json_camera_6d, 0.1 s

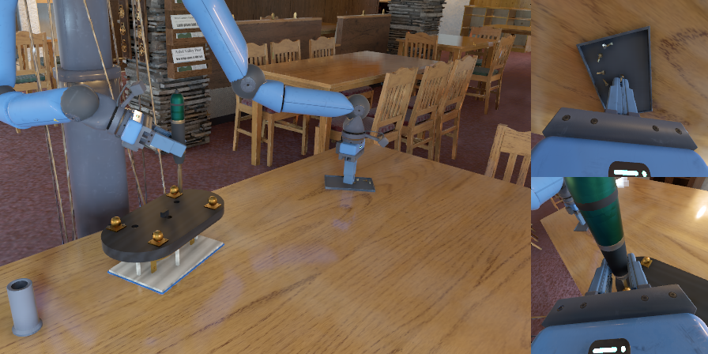R -194 -68 1074, 86 38 34, 19 37 -91, 30. L 255 6 1468, -3 93 38, -47 32 -82, 2. Base. Camera 573, 3 -92 -38
{"right": {"position": [-0.194, -0.068, 1.074], "rotation": [0.473, -0.845, -0.251, 0.188, 0.375, -0.908], "gripper": 0.030}, "left": {"position": [0.255, 0.006, 1.468], "rotation": [0.883, 0.203, -0.424, -0.469, 0.318, -0.824], "gripper": 0.002}, "base": [0.000, 0.000, 0.000]}

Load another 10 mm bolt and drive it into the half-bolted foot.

{"right": {"position": [-0.194, -0.063, 1.076], "rotation": [0.476, -0.842, -0.253, 0.186, 0.378, -0.907], "gripper": 0.000}, "left": {"position": [0.254, 0.008, 1.469], "rotation": [0.883, 0.203, -0.424, -0.469, 0.315, -0.825], "gripper": 0.000}, "base": [0.000, 0.000, 0.000]}
